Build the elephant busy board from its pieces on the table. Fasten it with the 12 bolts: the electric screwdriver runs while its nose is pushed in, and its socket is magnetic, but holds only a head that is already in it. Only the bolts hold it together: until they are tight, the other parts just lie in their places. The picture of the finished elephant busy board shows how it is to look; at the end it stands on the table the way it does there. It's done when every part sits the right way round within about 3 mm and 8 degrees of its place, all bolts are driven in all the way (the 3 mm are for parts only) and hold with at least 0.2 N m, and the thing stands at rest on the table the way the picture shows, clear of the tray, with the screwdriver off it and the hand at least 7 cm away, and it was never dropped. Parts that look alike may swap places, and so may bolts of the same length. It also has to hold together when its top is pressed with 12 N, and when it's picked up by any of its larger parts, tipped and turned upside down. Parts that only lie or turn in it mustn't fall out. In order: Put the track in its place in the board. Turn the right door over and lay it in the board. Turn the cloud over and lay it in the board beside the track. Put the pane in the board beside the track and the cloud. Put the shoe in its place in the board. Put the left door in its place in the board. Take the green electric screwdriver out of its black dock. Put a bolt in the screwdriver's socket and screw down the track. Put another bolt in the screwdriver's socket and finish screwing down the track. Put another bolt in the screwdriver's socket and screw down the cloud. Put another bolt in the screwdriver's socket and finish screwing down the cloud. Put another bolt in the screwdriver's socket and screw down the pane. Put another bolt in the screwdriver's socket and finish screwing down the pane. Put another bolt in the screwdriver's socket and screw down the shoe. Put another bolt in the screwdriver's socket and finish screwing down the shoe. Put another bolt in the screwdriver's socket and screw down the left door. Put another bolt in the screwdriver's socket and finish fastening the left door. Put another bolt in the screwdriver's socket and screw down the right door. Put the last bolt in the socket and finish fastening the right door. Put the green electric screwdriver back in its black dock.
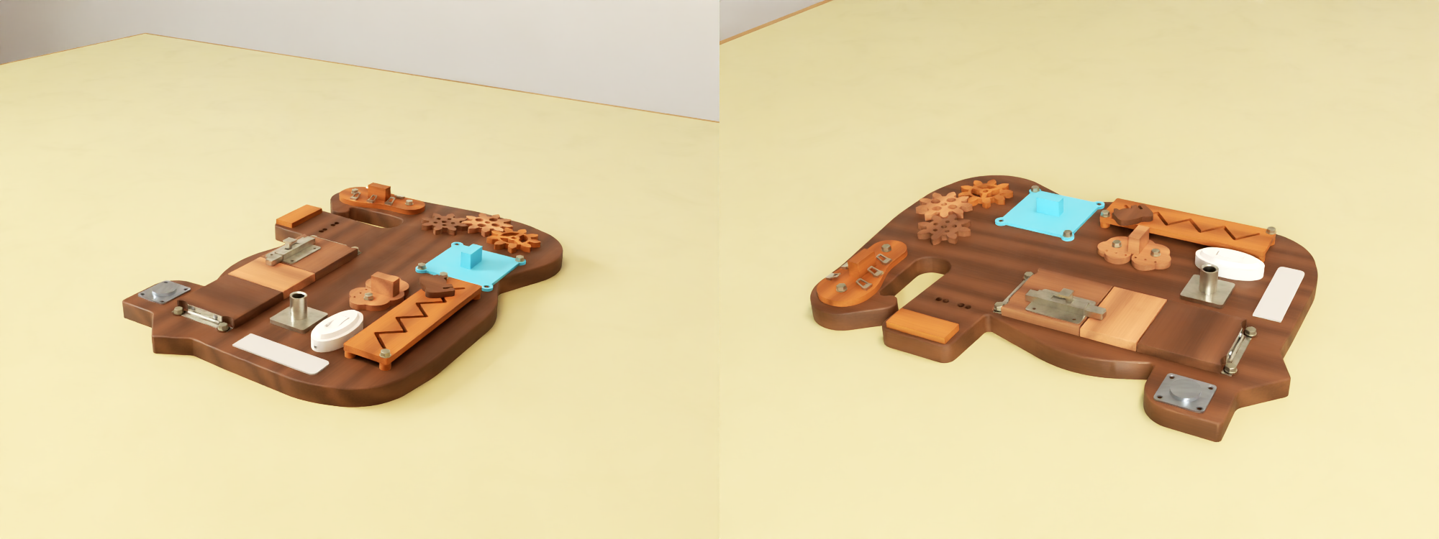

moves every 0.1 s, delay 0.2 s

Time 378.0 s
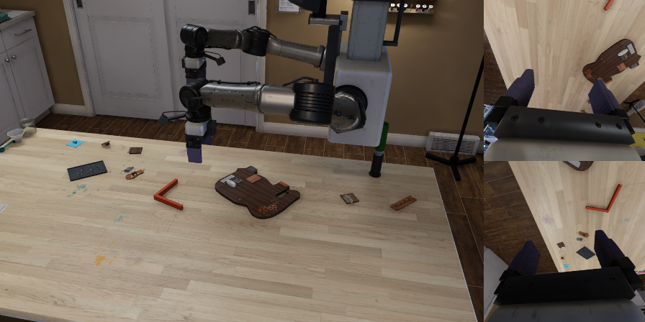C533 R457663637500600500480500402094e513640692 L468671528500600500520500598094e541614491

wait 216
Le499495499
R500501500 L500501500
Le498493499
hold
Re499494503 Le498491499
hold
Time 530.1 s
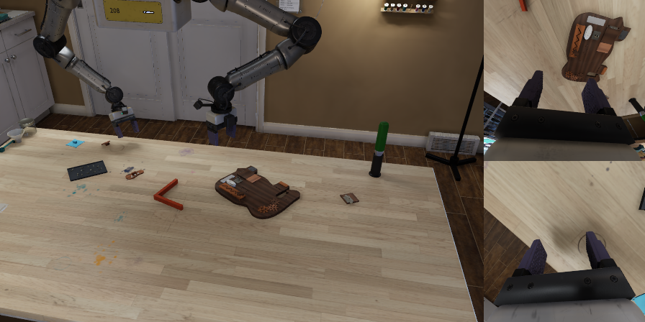C533 R366743687531588465425500434069e293642702 L475691584500600500571500570068e541610615

B500462501
L501500500 B500471501
B501480501
B500489500
hold
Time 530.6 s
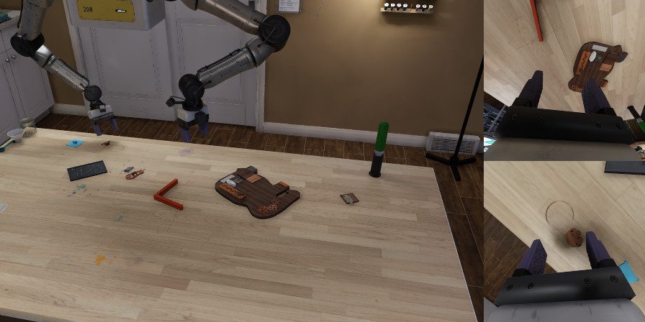C533 R345742691531588465425500434069e275642705 L455691589500600500571500570068e523610619

hold
hold
hold
hold
hold
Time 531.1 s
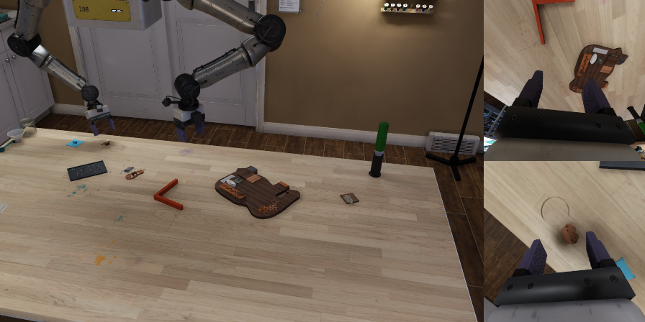C533 R344743691531588465425500434069e274642706 L454691589500600500571500570068e522610619

hold
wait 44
R499501499500498500478
R498504498500493500500
R496507497499488500500
R495511494499485500500
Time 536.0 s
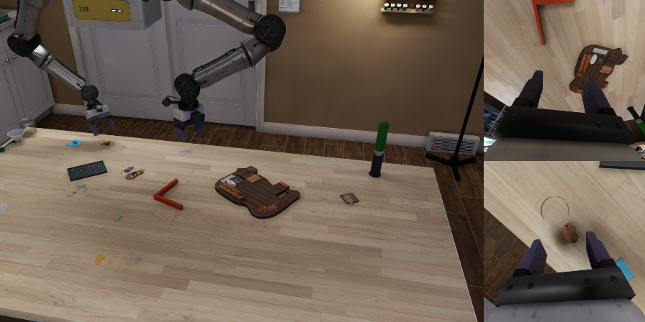C533 R344743691532588466426500432069e273642705 L454691589500600500571500570068e522610619

R496514494500486500500
R501514494500491500500
R505514497500495500500
R506513498
R504512496500500500500
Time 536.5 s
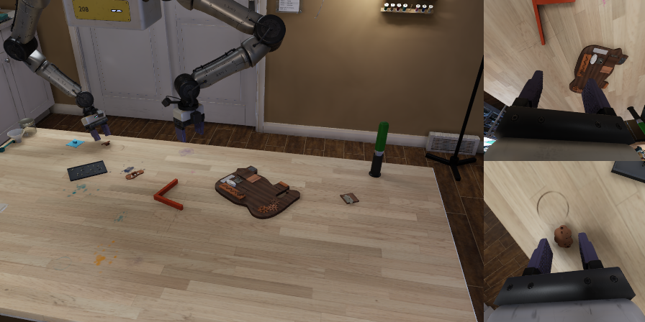C533 R343749689538588472442499418047e274646699 L454691589500600500571500570068e522610619

R502509497
R501505499
hold
hold
R500500501500500500460
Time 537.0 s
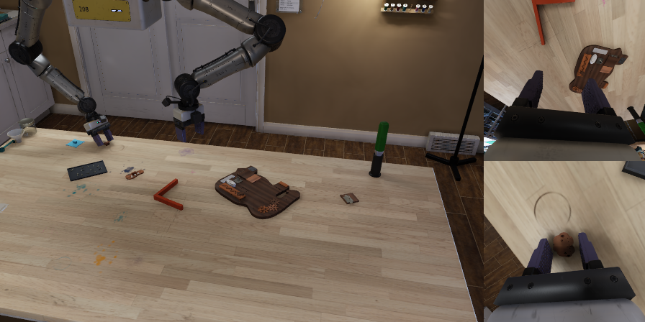C533 R345754687538588472443499418047e277648698 L454691589500600500571500570068e522610619

R500500500500500500460
R500500500500500500460
hold
hold
R500500500500500500461
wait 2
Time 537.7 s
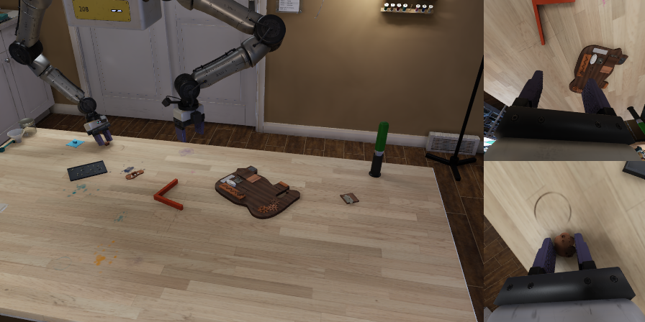C533 R345754688538588472443499418034e277648698 L454691589500600500571500570068e522610619

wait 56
L500500500500500500460
R500498501 L499502502502499502460
R500494501 L498505504504498505460
R501487500 L496510509508497510500
R502481498 L494514515513496515460
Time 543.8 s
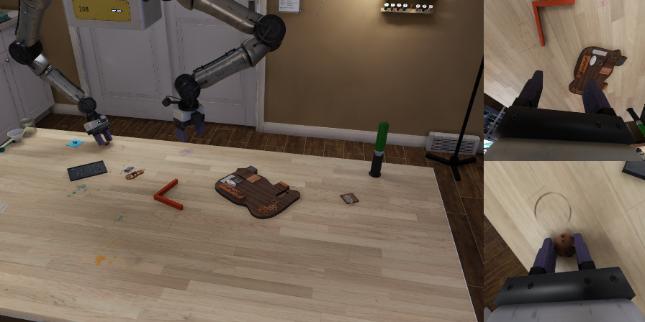C533 R345753688538588472443499418033e276648698 L454692590497600502570501571065e522610619

R506477495500503497500 L492517520518494520500
R511476492500507494500 L491518523521492523500
R521478486501511489500 L490519524523492523500
R529481480502516485500 L489519523524492523500
R536484474503519481500 L489518522524493523500
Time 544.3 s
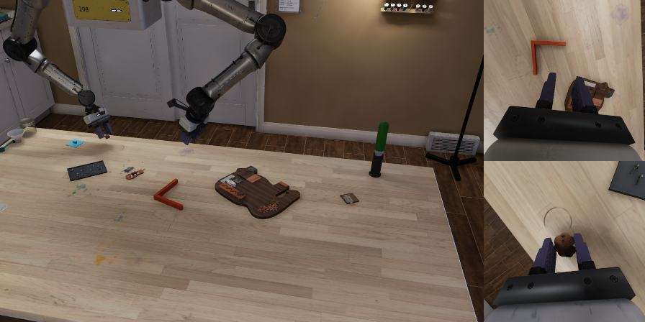C533 R350742684543585469436505424033e272644699 L449701601461587531561499579025e522611621

R541486473504520478500 L491516522525493523500
R543486471505520477500 L492517523526494523500
R541486471506520476500 L492517522526495523500
R537488473506518477500e530510511 L491516520524497520500
R534490477507515479500e517515487 L492514518521498517500
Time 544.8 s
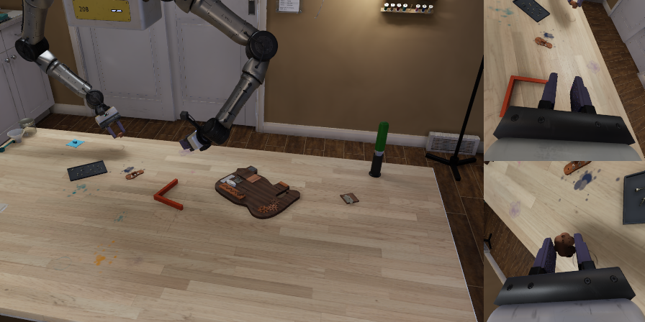C533 R371734670560568457422539452033e285648707 L445711612428542555555486583025e513629627

R532490474507513479500 L492512516518499514500
R535489472508513477500 L490509517515499512500
R539488472509514474500 L487506519512500509500
R541487471510513473500 L485503519508500505500
R541487470511511472500 L485501514504500502500
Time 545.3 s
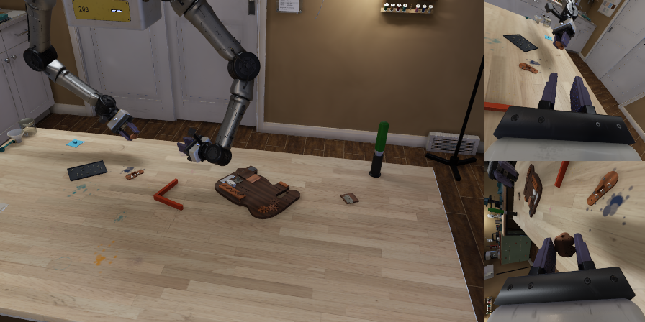C533 R390728656571547448436574479033e292658693 L439716622420504560557475578025e499645630

R542487470512509471500 L489501509
R543487470512508471500 L493500505
R542487470513507472500
R540487473513505472500
R535488477511504475500
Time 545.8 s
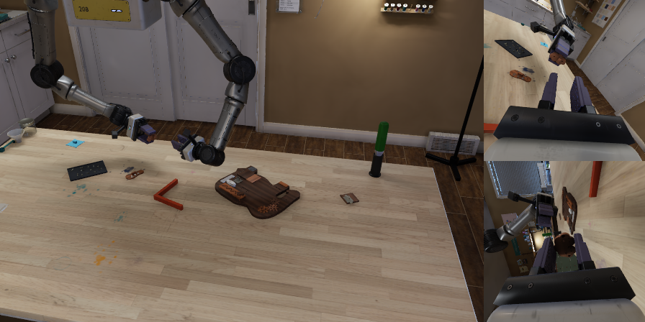C533 R412721641579519442480598505033e308666670 L434717626420501560558473577025e497647632

R530489481509503479500
R522493488507501485500
R514497492505500490500
R506499496502500495500
hold
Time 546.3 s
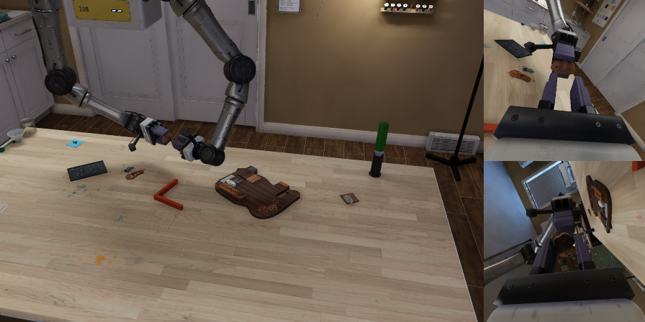C533 R426716632580500440515597520033e324667659 L434717626420501560558473577025e497647632

hold
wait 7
L499500500500500501494
L498500502
L495500505
L491500508500499500504
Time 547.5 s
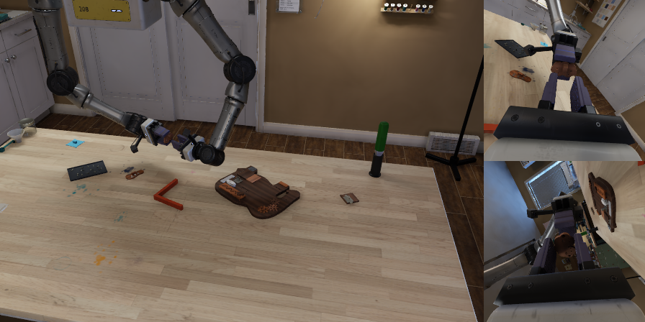C533 R426716631580500440516597521033e324667659 L434717626420500560558474577025e496647632

L488500510
L488499509
L490498506
L494500504
L497501503
